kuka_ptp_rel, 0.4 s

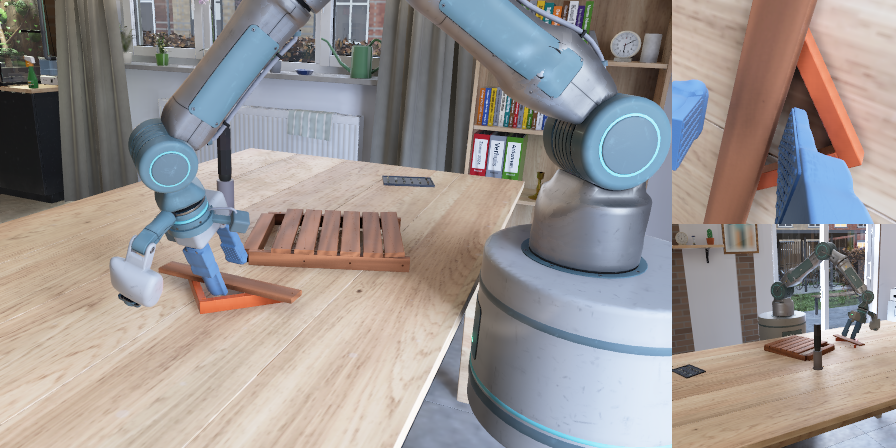R joints -30 48 93 -28 56 49, 545 192 30, 0 -43 -90, 0 90 -43, 50. Torso joints 117. Base. Camera 63 860 405, 37 -87 -32, -91 -40 3

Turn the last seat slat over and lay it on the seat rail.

PTP_REL {A1 7.06, A2 -7.23, A3 7.29, A4 18.34, A5 -13.20, A6 -19.63}
